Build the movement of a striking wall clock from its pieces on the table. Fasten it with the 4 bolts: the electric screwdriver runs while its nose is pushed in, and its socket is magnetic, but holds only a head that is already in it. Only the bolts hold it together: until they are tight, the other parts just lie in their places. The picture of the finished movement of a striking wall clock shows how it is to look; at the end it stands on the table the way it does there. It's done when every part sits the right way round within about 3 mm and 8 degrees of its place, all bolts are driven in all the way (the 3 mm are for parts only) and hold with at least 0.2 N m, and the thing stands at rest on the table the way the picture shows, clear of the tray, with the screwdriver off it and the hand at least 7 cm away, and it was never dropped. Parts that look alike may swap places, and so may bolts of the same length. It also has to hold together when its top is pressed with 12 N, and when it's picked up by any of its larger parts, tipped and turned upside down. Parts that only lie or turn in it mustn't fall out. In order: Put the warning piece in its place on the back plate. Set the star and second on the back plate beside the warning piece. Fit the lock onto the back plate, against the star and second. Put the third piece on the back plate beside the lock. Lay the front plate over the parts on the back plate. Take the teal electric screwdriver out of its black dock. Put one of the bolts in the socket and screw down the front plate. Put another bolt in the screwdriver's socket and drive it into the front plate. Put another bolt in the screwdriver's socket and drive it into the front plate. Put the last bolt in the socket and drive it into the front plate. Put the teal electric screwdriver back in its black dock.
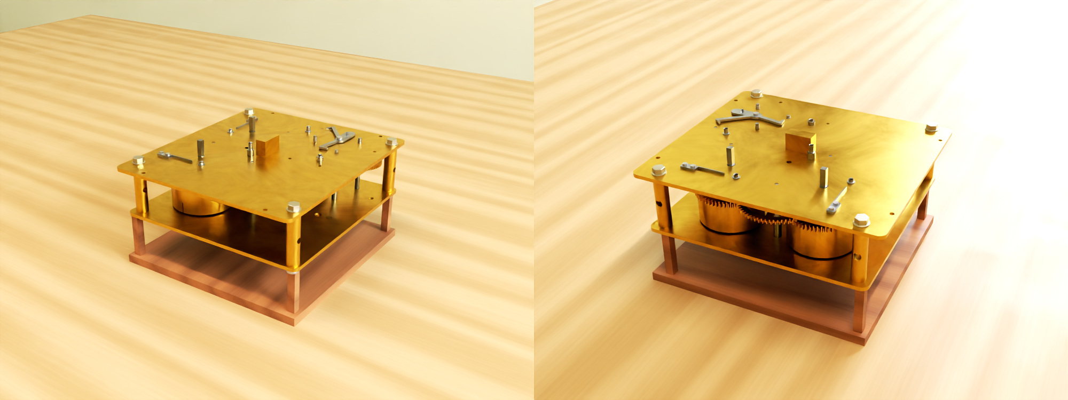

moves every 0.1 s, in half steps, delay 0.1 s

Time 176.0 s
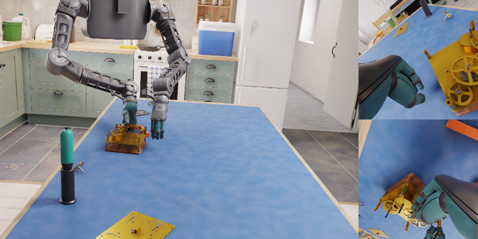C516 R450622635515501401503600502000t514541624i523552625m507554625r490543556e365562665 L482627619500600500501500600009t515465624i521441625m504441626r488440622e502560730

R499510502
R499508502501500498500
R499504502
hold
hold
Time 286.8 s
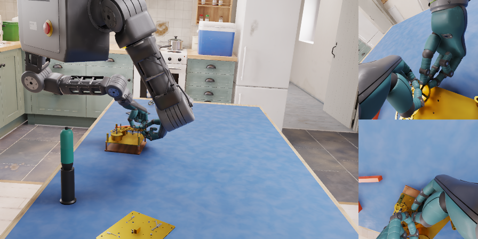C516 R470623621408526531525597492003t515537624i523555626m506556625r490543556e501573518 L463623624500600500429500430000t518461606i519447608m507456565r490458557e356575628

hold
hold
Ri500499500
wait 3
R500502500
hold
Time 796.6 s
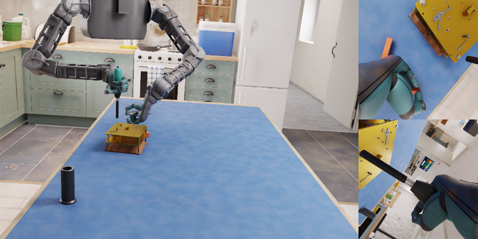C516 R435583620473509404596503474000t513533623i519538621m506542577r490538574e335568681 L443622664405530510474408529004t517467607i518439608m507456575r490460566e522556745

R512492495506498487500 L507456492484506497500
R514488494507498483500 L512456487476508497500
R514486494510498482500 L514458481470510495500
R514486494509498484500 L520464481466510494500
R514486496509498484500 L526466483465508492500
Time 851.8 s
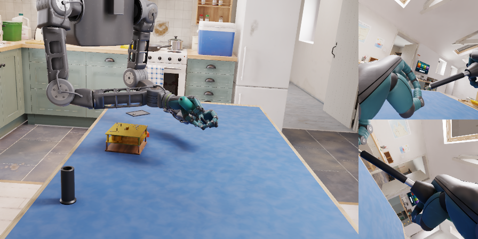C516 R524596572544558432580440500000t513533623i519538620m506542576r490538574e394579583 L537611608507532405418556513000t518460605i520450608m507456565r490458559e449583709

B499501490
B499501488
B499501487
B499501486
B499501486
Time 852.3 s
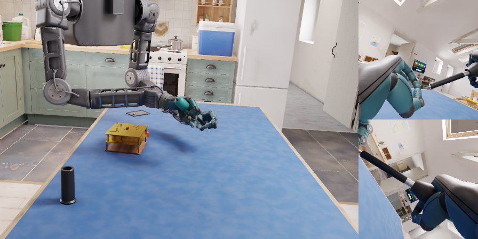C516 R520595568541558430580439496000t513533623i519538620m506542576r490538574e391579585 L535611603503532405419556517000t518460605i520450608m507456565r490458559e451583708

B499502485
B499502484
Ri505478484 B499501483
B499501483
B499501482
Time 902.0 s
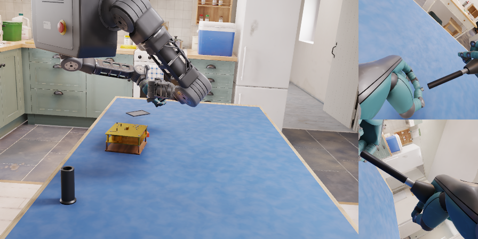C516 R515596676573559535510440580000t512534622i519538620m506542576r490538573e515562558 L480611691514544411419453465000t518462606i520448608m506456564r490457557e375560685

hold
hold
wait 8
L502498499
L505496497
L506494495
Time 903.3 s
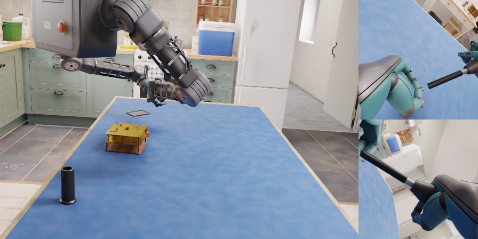C516 R515596676573559535510440580000t512534622i519538620m506542576r490538573e515562558 L480611691514543411419453465000t518462606i519448607m506456564r490457557e375560685

L506492495498498499500
L505492497
L503496497500500500500
L502498499
L502500499
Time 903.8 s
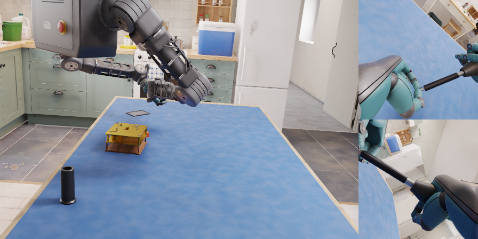C516 R515596676573559535510440580000t512534622i519538620m506542576r490538573e515562558 L481610690514543411419453464000t518462606i519448607m506456564r490457557e375560685

hold
hold
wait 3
L500498500
hold
L500498500
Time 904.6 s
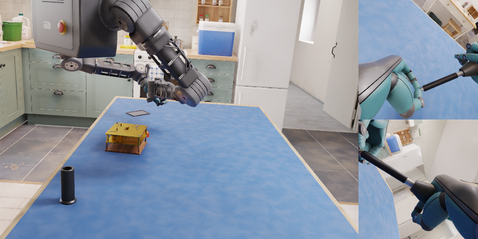C516 R515596676573559535510440580000t512534622i519538620m506542576r490538573e515562558 L481609690514543411419453464000t518462606i519448607m506456564r490457557e375560685

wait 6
L502498499
hold
hold
R500498500500500500500
hold
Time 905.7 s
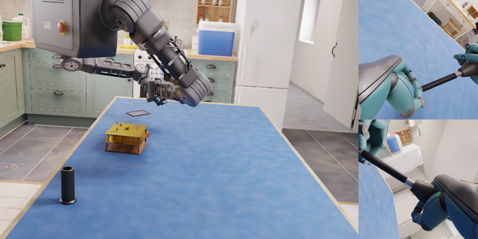C516 R515596676573559535510440579000t512534622i519538620m506542576r490538573e515562558 L482609689514543411419453465000t518462606i519448607m506456564r490457557e375560685

hold
hold
L500500500
L501498498
hold
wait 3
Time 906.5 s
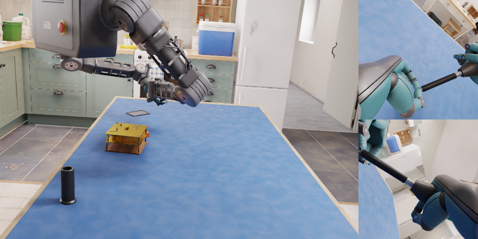C516 R515596676573559535510440579000t512534622i519538620m506542576r490538573e515562558 L482609689514543411419453464000t518462606i519448607m506456564r490457557e375560685

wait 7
L500498500
hold
L501498498t500497499i501505497
L499498498
hold
L499500498
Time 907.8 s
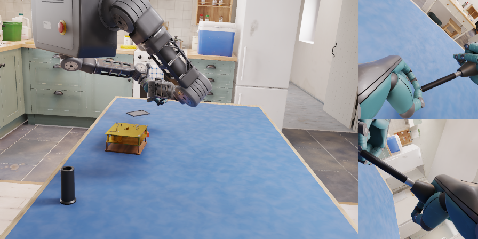C516 R515596676573559535510440579000t512534622i519538620m506542576r490538574e516562558 L482609689514543411419453465000t517462606i519448608m506456564r490457557e375560685

hold
L501502498
L502504501
hold
hold
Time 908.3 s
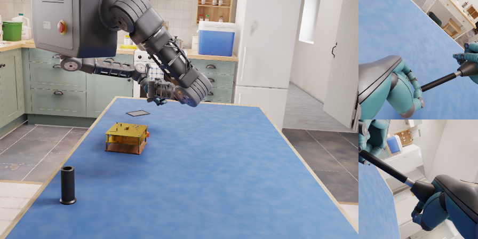C516 R515596676573559535510440580000t512534622i519538620m506542576r490538574e516562558 L482609689514543411419453465000t517462606i519448607m506456564r490457557e375560685

L498500499
hold
L499500498
hold
L500500500
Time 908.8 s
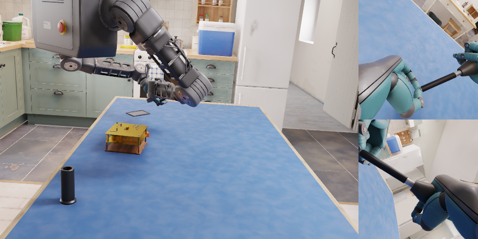C516 R515596676573559535510440580000t512534622i519538620m506542576r490538574e516562558 L481609688514543411419453464000t517462606i519448607m506456564r490457557e375560685

L501500502503498497500
L501500502512490489500e470502497
L498500501518482482500
L496498499521478479500
L498498499521478479500
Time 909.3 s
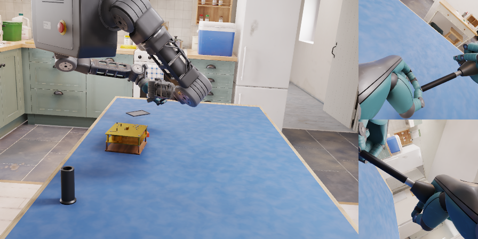C516 R515596676573559535510440579000t512534622i519538620m506542576r490538574e516562558 L482609689525549417419464454000t518462606i519448608m506456564r490457557e369561684

L498498499521478477500
L499500498521478477500
L499500498521478479500
L499500498521478479500
L499500498521478477500
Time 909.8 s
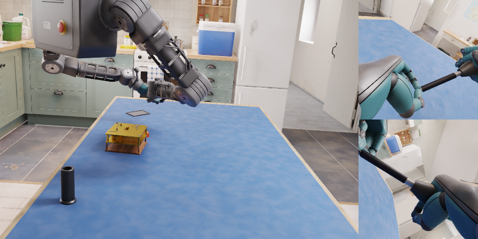C516 R515596676573559535510440579000t512534622i519538620m506542576r490538574e516562558 L483609689553557437427493432000t518462606i519448607m506456564r490457557e354564677

L499500498521478477500
L501500498521478479500t500496498
L501500496521478479500
R500498500499502502500 L501500498521478477500
L501500498521478477500
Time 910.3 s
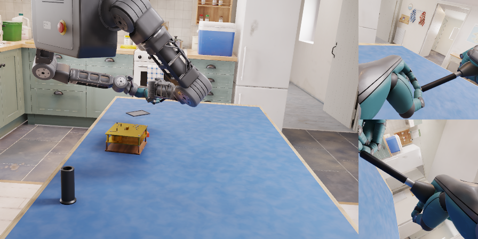C516 R515596676573559535510440579000t512534622i519538620m506542576r490538574e516562558 L483609690572555458441518421000t518462606i519448607m506456564r490457557e350569667

L501502498523478480500
L501502498523478480500
L501502498521478479500
L500502500521478479500
L501502498521478479500
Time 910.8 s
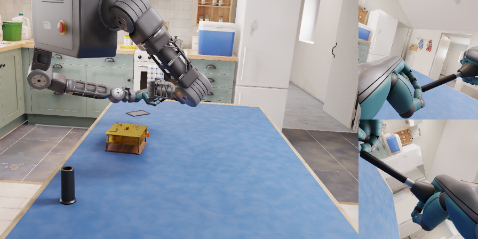C516 R515596676573559535510440580000t512534622i519538620m506542576r490538573e515562558 L483609691588545485463544418000t517462606i519448608m506456564r490457557e350576650

L501502498520482481500
L501502498512490489500
hold
hold
hold
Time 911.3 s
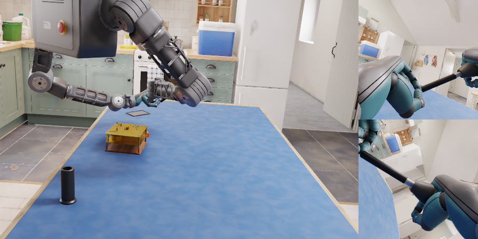C516 R515596676573559535510440580000t512534622i519538620m506542576r490538573e515562558 L483609691593537499477556420000t518462606i519448607m506456564r490457557e353579644

hold
Lt501497499
L502498499i501504498
hold
Lm500500501r500500501
L500500500
L499502502t500498499i500503498r500501501
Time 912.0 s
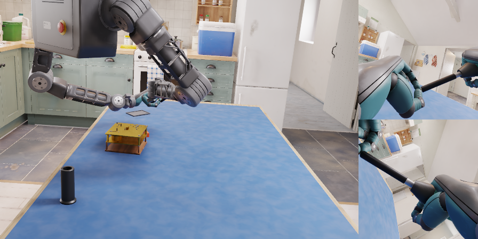C516 R515596676573559535510440580000t512534622i519538620m506542576r490538573e515562558 L484609691593537498477556420000t518462607i520448608m506456564r490457557e353579644

L499504504m500500501
L496506505
L494508507r500500501
L491508508m500500501
L491508510
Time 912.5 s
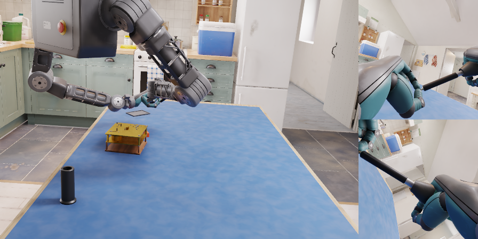C516 R515596676573559534510440580000t512534622i519538620m506542576r490538573e515562558 L483610692593537498477556420000t518462607i519448608m506456565r490458558e353578645

L491508510t500497499
L494506507t500497498
L499504504i500502500
L500500500
Lt500498499
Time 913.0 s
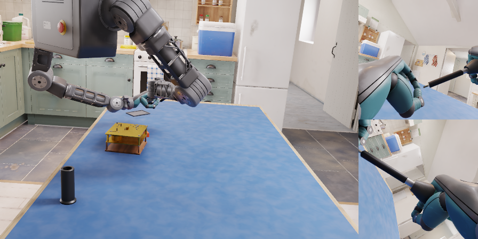C516 R515596676573559535511440579000t512534622i519538620m506542576r490538573e515562558 L481611693593537498477556420000t518460606i519449607m506456566r490458559e352578647

Lt500497499
hold
L502500501
R500498500 Li500503499
hold
hold
hold
Lt501496498
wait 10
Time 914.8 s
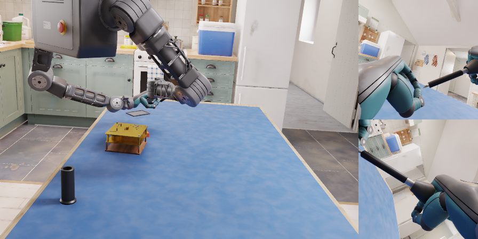C516 R515596676573559535511440579000t512534622i519538620m506542576r490538573e515562558 L481611693593537498477556420000t518460606i519450608m506456566r490458559e352578647

hold
hold
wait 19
Ri505477484
hold
B500501498
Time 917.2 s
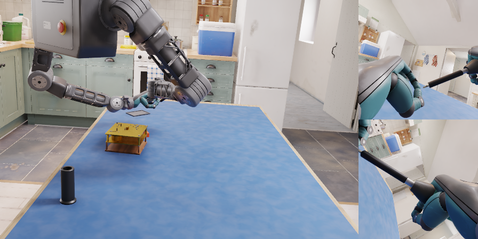C516 R515596676573559535511440579000t512534622i519538621m506542576r490538573e515562558 L481611693593537498477556420000t518460606i519450608m506456566r490458559e352578647

Ri506476482 B500501497
B501501496
Ri506477483 B501501495
Ri505478484 B501501493
B502501492
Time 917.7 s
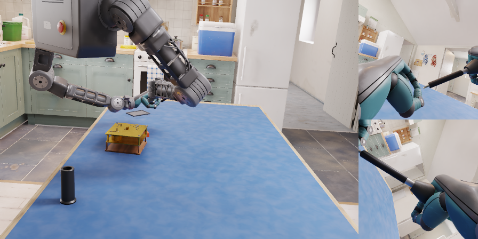C516 R516596675574559534512440579000t512534622i519538620m506542576r490538573e515562558 L483611693593537497476556421000t518460606i519450608m506456566r490458559e353578648

R500498500 B502502491
B502502491
B502502490
B502503488
B503503487
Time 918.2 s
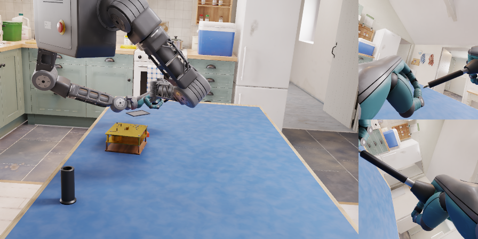C516 R520596672575559531515440579000t512534622i519538620m506542576r490538573e514562555 L487611691593537493472556422000t518460606i519450608m506456566r490458559e356578652

B503503487
L502498501 B503503486
B503503485
B503504484
B503504484
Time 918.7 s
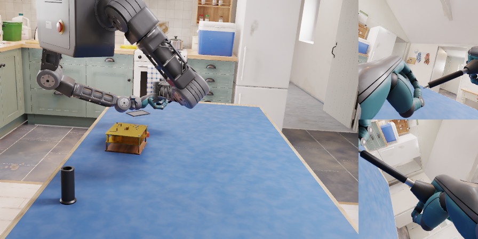C516 R524596669576559527518440578000t512534622i519538620m506542576r490538573e513562553 L492611690592537489469556423000t518460606i519450608m506456566r490458559e359578656

B504504483
B504504483
B504505482
B503505482
B504505482
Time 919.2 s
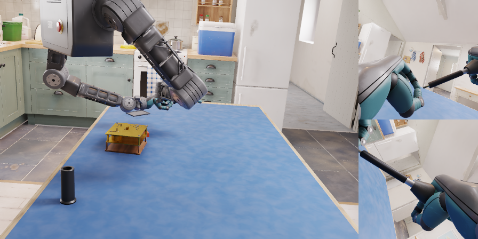C516 R530596665578559522524440576000t512534622i519538620m506542576r490538573e510562549 L500611687591537483463556425000t518460606i519450608m506456566r490458559e365578664

B504505482
B504506482
B504506481
B504506481
B504505482
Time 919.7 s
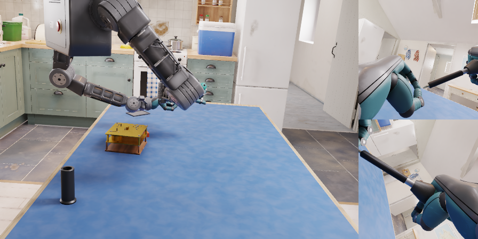C516 R535596661579559517529440575000t512534622i519538620m506542576r490538573e509562546 L506611685590537477459556428000t518460606i519450608m506456566r490458559e369578669

B504505482
B503506482
B503506482
B504506483
B503506484
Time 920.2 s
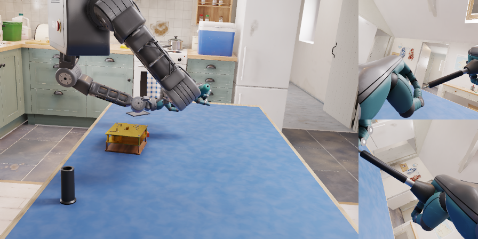C516 R539596656580559512533440573000t512534622i519538620m506542576r490538573e506562543 L512611682588537471454556431000t518460606i519450608m506456566r490458559e375578675

B503506484
B503505484
B503505485
B503505486
B502505487
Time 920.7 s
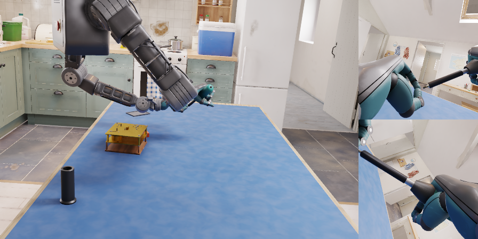C516 R543596652581559507538440571000t512534622i519538620m506542576r490538573e503562541 L517611680587537466450556433000t518460606i519450608m506456566r490458559e380578681

B502505488
B502505489
B502504490
B502504490
B501503491
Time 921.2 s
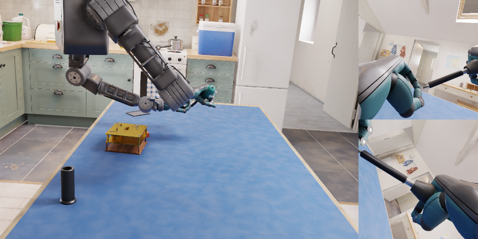C516 R545596649581559504540440569000t512534622i519538620m506542576r490538573e500562540 L521611678585537463448556435000t518460606i519450608m506456566r490458559e383578685

B501503493
B501502494
B501502495
B501502496
B501501497
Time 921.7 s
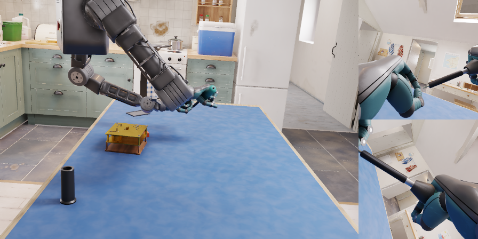C516 R546596647581559502542440568000t512534622i519538620m506542576r490538573e499562540 L523611676584537461446556437000t518460606i519450608m506456566r490458559e386578687

hold
hold
B500501499
B500501498
B500502497
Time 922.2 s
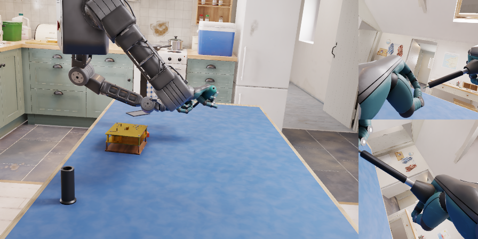C516 R547596647581559501543440568000t512534622i519538620m506542576r490538573e498562539 L523611676584537460446556437000t518460606i519450608m506456566r490458559e386578688

B501502496
B501502494
B501503493
Ri506477483 B501503492
B502504491
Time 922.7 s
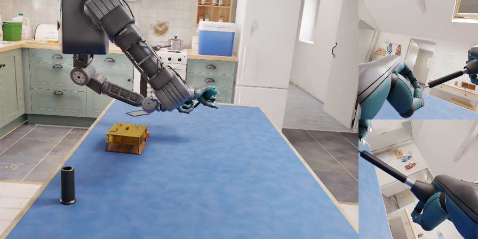C516 R547596645581559500544440567000t512534622i519538620m506542576r490538573e497562539 L524611675583537458444556438000t518460606i519450608m506456566r490458559e388578689

B502504490
Ri505478484 B502505489
B501505488
B502506487
B502506487
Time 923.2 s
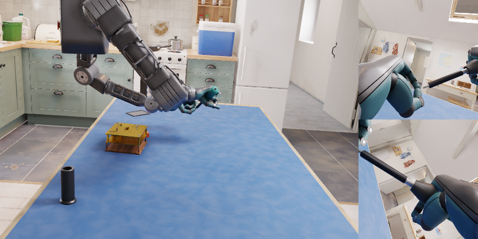C516 R549596642581559496546440565000t512534622i519538620m506542576r490538573e495562538 L527611673581537455442556440000t518460606i519450608m506456566r490458559e391578693

B502506486
B502506485
B502507484
Ri506477483 B502508484
B502508483
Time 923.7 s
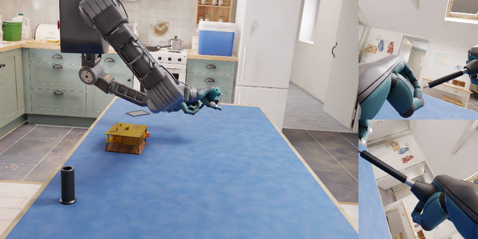C516 R551596638580559492550440563000t512534622i519538620m506542576r490538573e491562537 L531611671579537451439556444000t518460606i519450608m506456566r490458559e396578697

B502508483
Ri505478484 B502508482
B502508482
B502509482
B502509482
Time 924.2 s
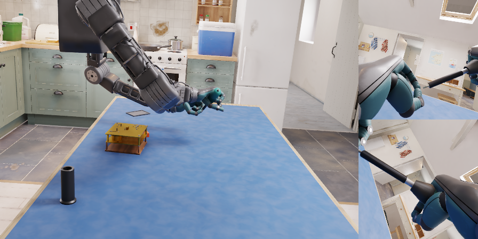C516 R553596633580559486554440559000t512534622i519538620m506542576r490538573e486562537 L535611667575537445435556448000t518460606i519450608m506456566r490458559e403578703

B502509481
B502509481
Ri506477483 B502509481
B501509482
B501509482
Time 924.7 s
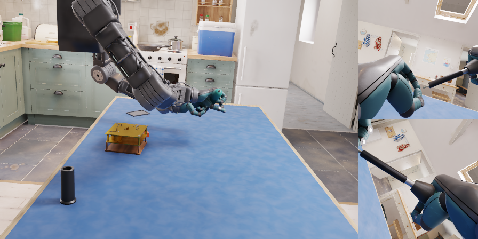C516 R554596629579559481558440555000t512534622i519538620m506542576r490538573e482562537 L539611664572537441432556452000t518460606i519450608m506456566r490458559e408578708

B501509482
B501509483
B501509483
B501509484
B501508484
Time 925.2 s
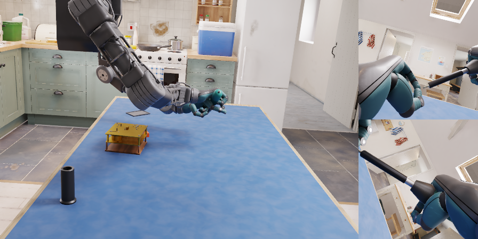C516 R555596625577559476561440552000t512534622i519538620m506542576r490538573e477562537 L542611660568537436429556457000t518460606i519450608m506456566r490458559e414578713

B500508485
B500507485
B501507486
B500507487
B500507488
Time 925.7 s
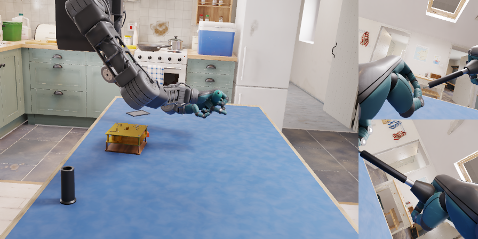C516 R555596621576559472564440548000t512534622i519538620m506542576r490538573e472562538 L544611657564537433427556461000t518460606i519450608m506456566r490458559e420578716

B500506489
B500505490
B500504491
B500504492
B500504493
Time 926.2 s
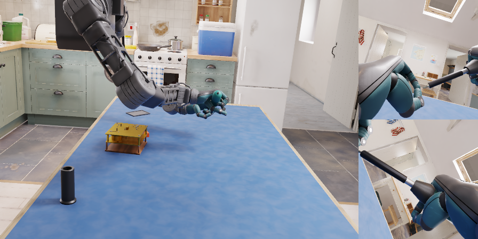C516 R555596618575559469566440546000t512534622i519538620m506542576r490538573e468562539 L545611655562537430425556463000t518460606i519450608m506456566r490458559e423578719

B500503494
B500503495
B500502497
B500501498
hold
